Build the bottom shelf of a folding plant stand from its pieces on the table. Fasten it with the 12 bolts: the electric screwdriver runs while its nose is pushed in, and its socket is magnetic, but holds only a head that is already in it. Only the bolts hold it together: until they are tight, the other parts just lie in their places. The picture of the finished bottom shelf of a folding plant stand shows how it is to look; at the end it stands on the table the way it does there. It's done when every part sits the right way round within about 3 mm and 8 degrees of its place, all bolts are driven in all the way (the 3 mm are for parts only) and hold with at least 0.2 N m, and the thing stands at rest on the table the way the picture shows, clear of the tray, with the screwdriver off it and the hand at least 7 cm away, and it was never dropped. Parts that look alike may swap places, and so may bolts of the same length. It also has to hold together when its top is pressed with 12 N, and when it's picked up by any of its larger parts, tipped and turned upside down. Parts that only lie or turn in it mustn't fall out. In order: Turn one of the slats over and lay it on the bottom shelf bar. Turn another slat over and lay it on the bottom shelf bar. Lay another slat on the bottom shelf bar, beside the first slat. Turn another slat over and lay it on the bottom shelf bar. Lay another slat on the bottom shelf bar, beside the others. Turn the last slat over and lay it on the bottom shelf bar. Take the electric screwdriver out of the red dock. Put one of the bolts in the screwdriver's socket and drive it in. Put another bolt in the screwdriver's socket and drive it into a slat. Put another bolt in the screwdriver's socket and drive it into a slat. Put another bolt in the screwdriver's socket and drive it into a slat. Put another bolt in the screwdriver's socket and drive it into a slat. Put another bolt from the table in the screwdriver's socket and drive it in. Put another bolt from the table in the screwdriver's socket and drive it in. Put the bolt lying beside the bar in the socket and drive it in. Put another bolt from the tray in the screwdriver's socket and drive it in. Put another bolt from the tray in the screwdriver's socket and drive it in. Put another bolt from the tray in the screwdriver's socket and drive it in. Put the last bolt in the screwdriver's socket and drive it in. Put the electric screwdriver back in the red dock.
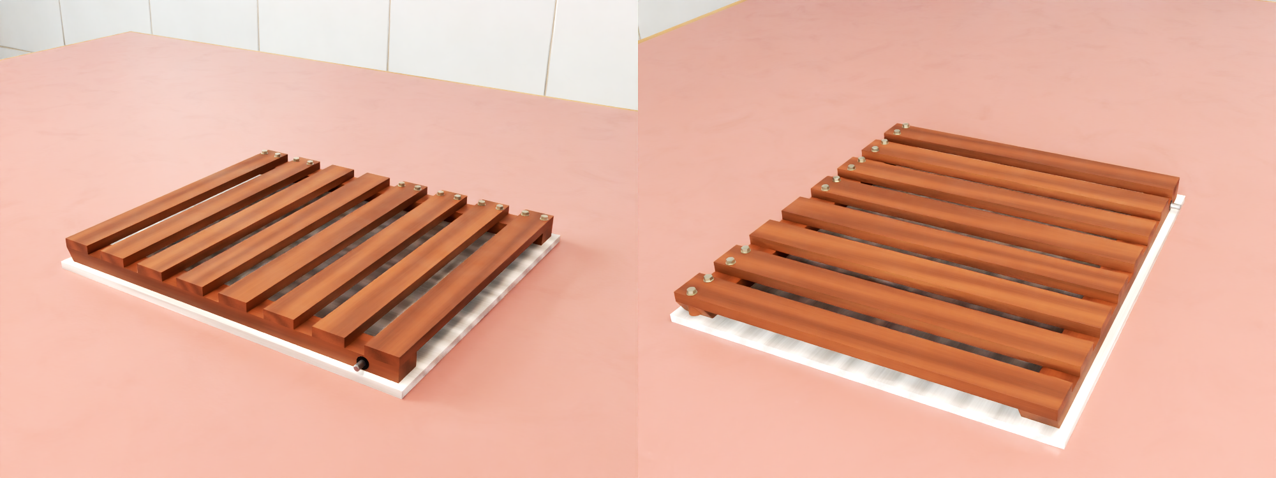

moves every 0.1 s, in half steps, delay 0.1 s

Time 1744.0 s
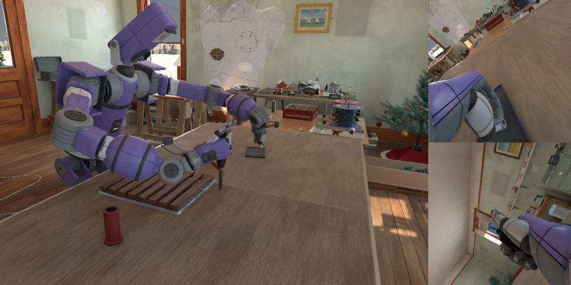C516 R511559474537466586589487456000t567595579i521534577m506529563r489527558e404555448 L558615599501600503480504402000t518460606i519448608m507455563r490457557e498553622

hold
hold
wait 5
L500492500
L500478500
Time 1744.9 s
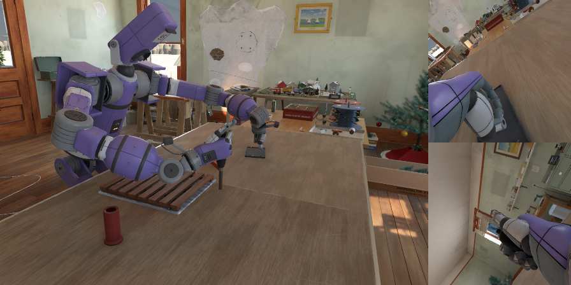C516 R511559474537466586589487456000t567595579i521534577m506529563r489527558e404555448 L558615599501600503480504402000t518460606i519448608m507455562r490457556e498553622

L498466498500508500500
L496462496500520500500
L496468494500530500500
L497482492500534500500
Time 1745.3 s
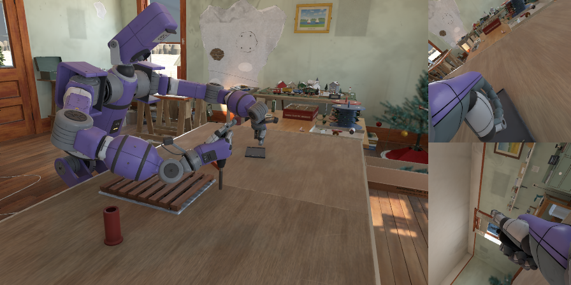C516 R511559474537466586589487456000t567595579i521534577m506529563r489527558e404555448 L558609599501600504474504404000t518460606i519448608m507455562r490457556e498550625

L495492492500536500500
L495494492500538500500e492486531
L495494492500538500500
L495492492500538500500
